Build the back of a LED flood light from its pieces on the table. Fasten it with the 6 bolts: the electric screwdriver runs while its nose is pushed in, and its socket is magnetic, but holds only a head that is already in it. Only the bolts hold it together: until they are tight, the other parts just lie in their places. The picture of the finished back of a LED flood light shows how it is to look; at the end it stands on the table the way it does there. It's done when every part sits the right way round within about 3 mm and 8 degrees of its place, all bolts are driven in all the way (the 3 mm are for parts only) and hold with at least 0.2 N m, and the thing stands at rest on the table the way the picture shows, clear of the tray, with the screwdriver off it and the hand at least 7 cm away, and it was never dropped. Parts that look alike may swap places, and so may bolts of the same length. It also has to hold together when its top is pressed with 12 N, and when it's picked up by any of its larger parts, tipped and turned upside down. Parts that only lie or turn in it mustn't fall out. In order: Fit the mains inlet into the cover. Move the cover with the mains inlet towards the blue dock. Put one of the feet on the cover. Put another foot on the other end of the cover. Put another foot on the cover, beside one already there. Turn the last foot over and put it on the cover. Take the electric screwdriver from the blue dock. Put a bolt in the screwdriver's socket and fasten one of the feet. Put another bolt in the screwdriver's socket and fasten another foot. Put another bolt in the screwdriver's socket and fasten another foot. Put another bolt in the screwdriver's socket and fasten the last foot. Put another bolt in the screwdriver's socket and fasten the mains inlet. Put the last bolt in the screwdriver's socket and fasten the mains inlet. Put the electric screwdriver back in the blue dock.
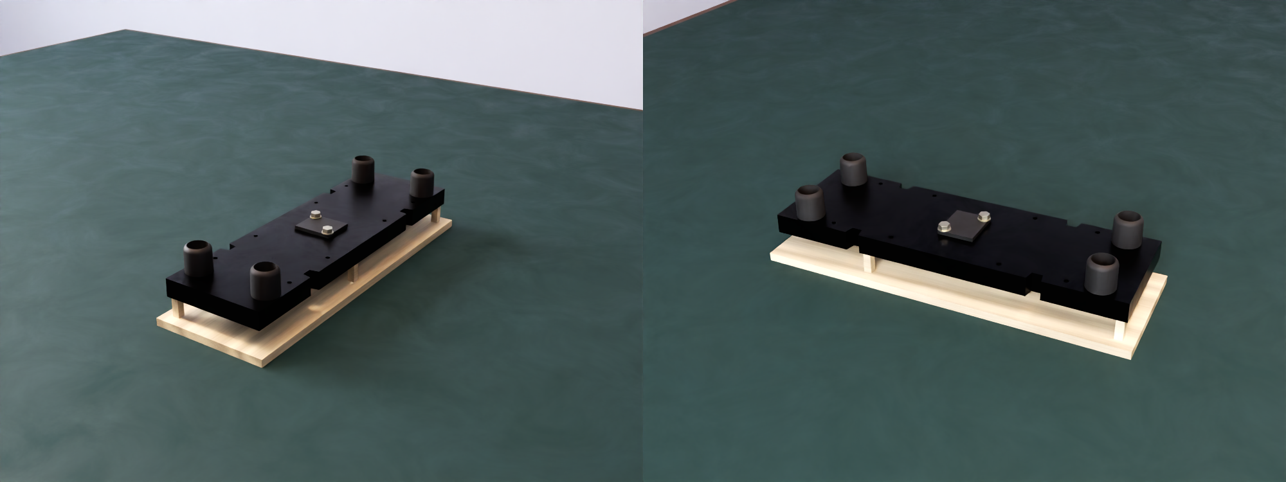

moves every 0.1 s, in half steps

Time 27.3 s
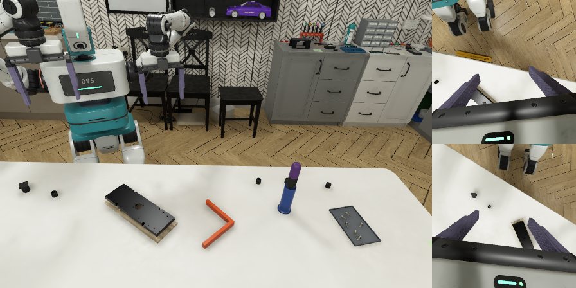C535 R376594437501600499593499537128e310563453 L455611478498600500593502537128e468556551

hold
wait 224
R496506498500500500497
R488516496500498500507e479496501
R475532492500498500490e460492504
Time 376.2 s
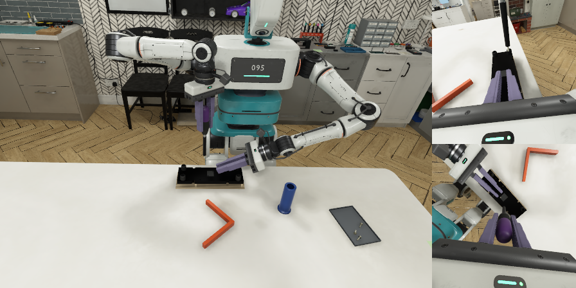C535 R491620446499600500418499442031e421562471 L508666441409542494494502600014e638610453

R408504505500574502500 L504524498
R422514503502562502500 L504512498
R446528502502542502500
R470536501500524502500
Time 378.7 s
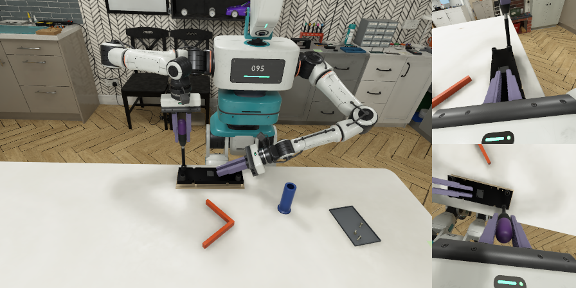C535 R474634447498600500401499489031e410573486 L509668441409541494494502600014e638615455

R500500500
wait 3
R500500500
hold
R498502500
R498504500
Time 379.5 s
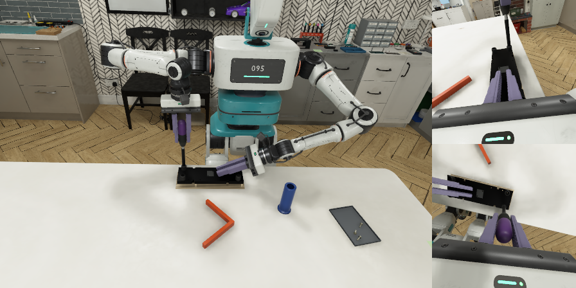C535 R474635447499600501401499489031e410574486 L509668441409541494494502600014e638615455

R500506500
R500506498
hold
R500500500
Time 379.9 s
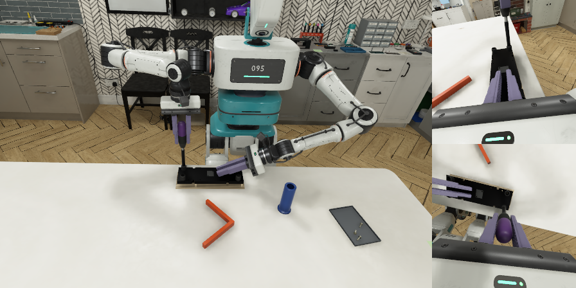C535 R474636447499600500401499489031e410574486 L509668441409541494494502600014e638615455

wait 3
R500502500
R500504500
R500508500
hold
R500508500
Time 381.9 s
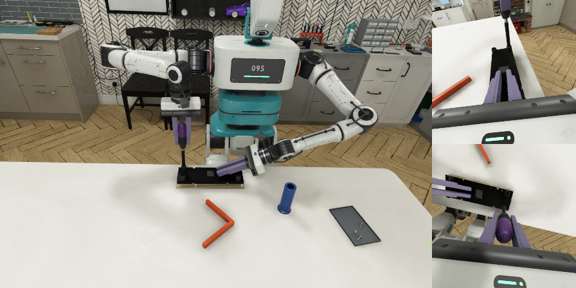C535 R474637447498600500401499489031e410575486 L509668441409541494494502600014e638615455

R500508500
hold
R500510500
hold
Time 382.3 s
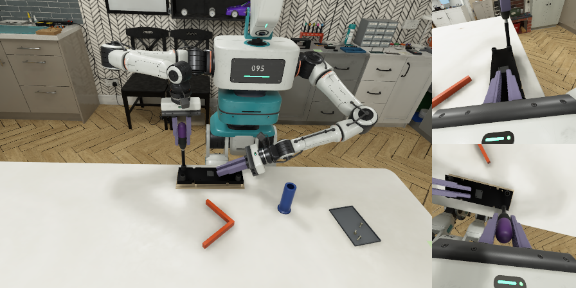C535 R474638447498600500401498489031e410575486 L509668441409541494494502600014e638615455

hold
hold
hold
hold
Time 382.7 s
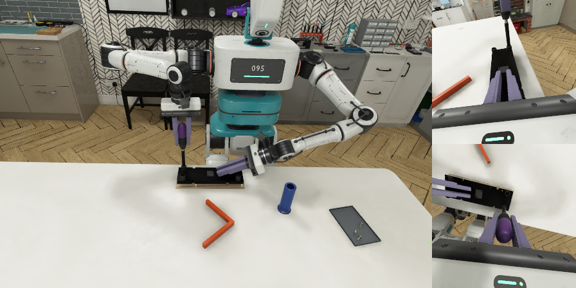C535 R474638447498600500401498489031e410575486 L509668441409541494494502600014e638615455

R498508500
hold
R500508500
R500508500
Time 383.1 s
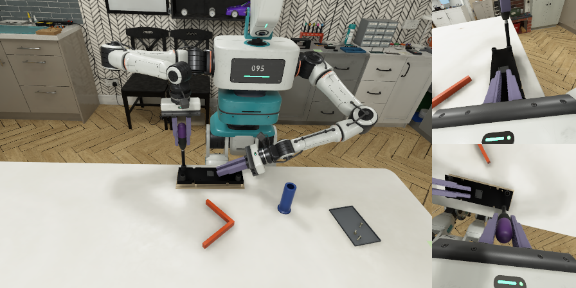C535 R474638447499600500401499489031e410575486 L509668441409541494494502600014e638615455

R500510500
hold
hold
hold
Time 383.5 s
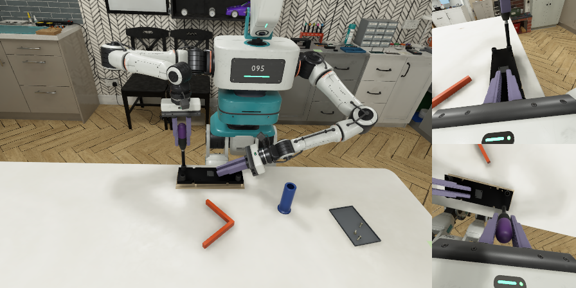C535 R474638447498600500401499489031e410575486 L509668441409541494494502600014e638615455

hold
hold
hold
hold
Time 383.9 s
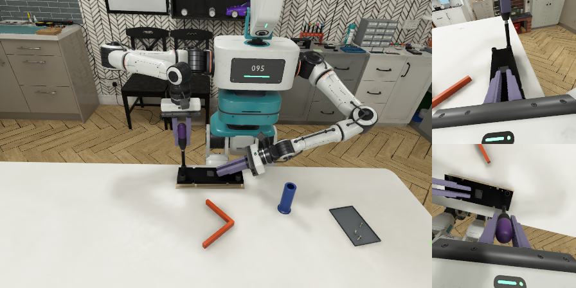C535 R474638447499600500401499489031e410575486 L509668441409541494494502600014e638615455

hold
hold
hold
hold
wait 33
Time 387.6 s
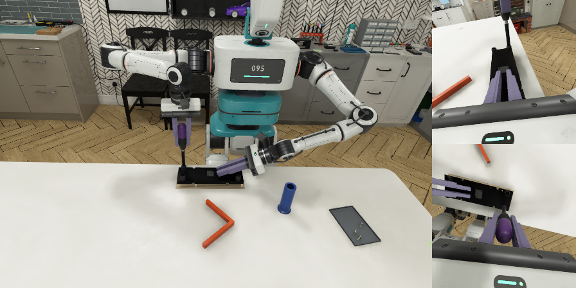C535 R474638447499600500401499489031e410575486 L509668441409541494494502600014e638615455

hold
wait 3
R500502500
R500492500
R498480500
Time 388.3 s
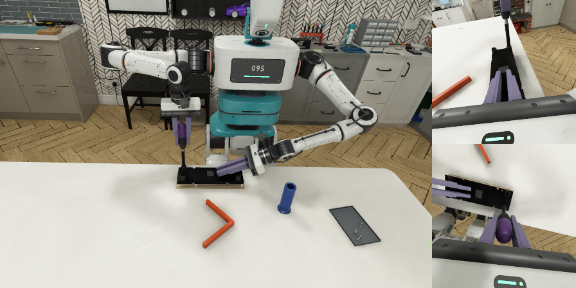C535 R474638447499600500401499489031e410575486 L509668441409541494494502600014e638615455

R498468500
R500456500
R502452498
R500454498 L502500500
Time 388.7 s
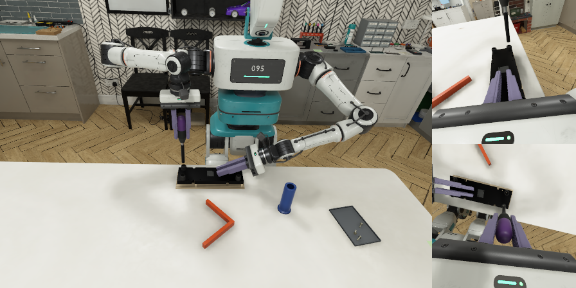C535 R473629447499600500401499489031e411573486 L509668441409541494494502600014e638615455

R500464500 L502486500
R500478502 L506466498498500498500
L514444496494502496500
R500498500 L536446495484508491500
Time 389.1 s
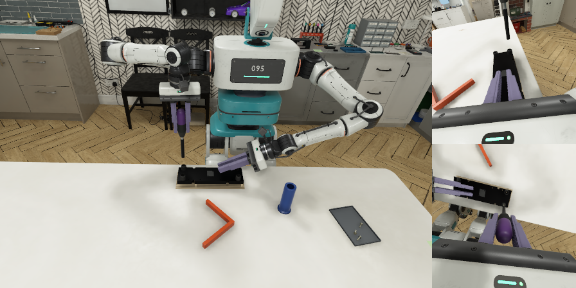C535 R473624447499600501401499489031e411571486 L510661440410543493495504600014e640605452

L570472492471518483500
L594492489461524477500
R502498500 L600500491457528475500
L600504491459530473500
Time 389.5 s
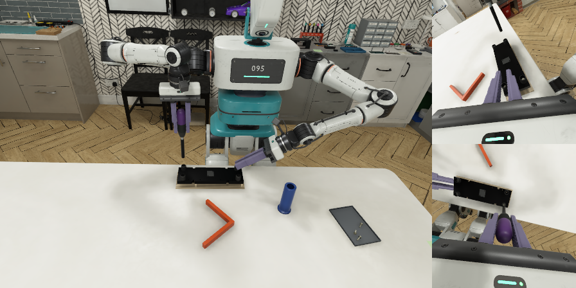C535 R473624447499600501401499489031e411571485 L529658438417555494513530594014e652598460

L602506491461534473500e549470542
L602504487461536473503
L600508487463538473500
L601510481465540473500
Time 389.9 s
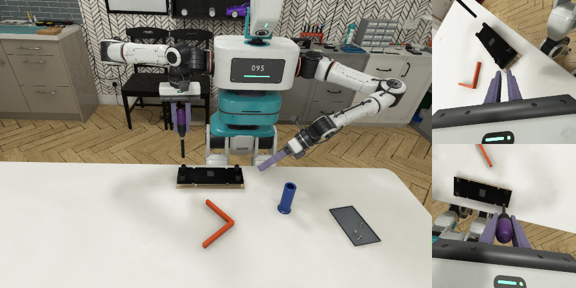C535 R474624447499600501401499489031e411571485 L548658435426567495539548578014e662592469

L603510473465540473500
L603508469467542473495
L601508463469546471500e512480514
L599508457471548471500
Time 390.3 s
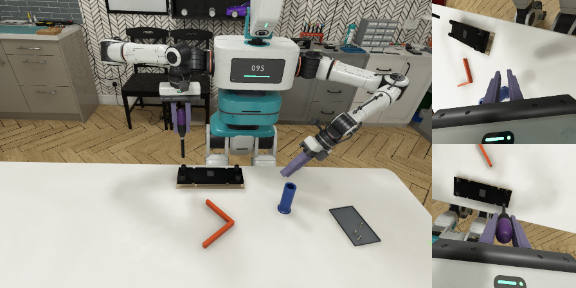C535 R474624447499600501401499489031e411571485 L573660428442581497573553543013e667589475

L598508451473548471500
L594508447477548471500
L588508441479550471500
L584510437481550473500e481486473
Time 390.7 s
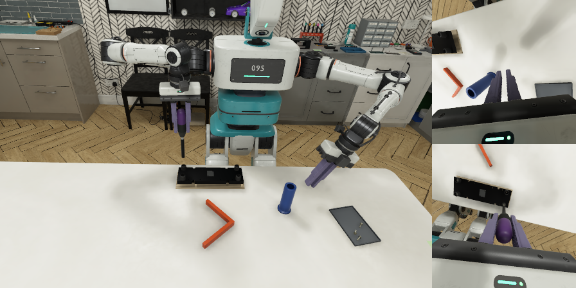C535 R473624447499600500401499489031e411571485 L594661417460591500591540504012e666587474

L582510435483550473500
L582512431485550473500
L580512429487550474500
L578510429489550472503
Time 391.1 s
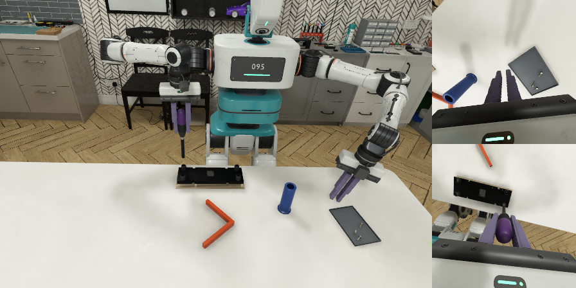C535 R474624447499600500401499489031e411570485 L609663404475597502592524470012e661586467

L578508429493552472500
L570514434495548476500
L558528448497538480500
L539536465496524486503
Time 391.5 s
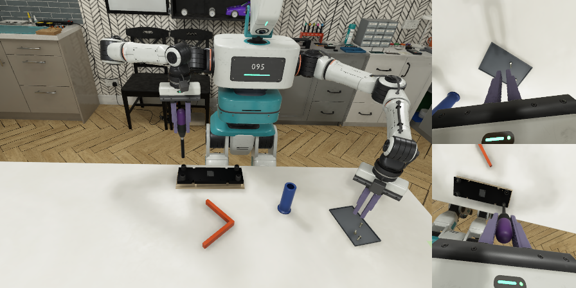C535 R473624447499600500401499489031e411570485 L626666388496600504576506435012e652587458

L519536483498512492503
L506528494498502496496
hold
hold
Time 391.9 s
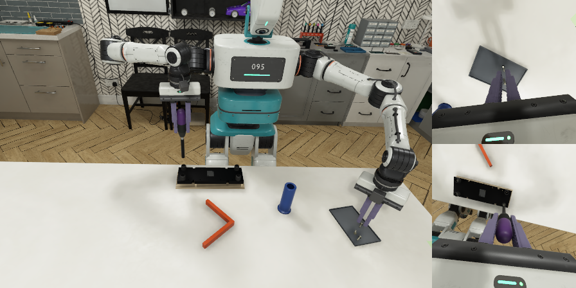C535 R473624447499600501401499489031e411570485 L628671386499600503573503431010e650589456

hold
hold
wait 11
L500502500
L498506500
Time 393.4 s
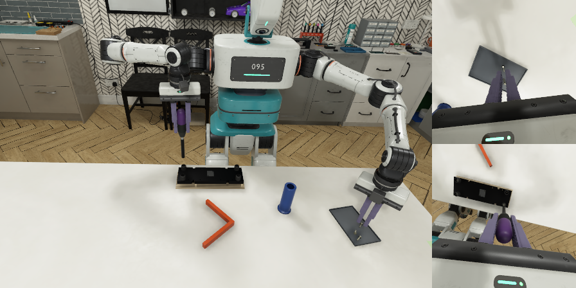C535 R473624447499600501401499489031e411570485 L628672386499600503573502432010e650589456

L498510498
L500510498
L500510498
L500512498
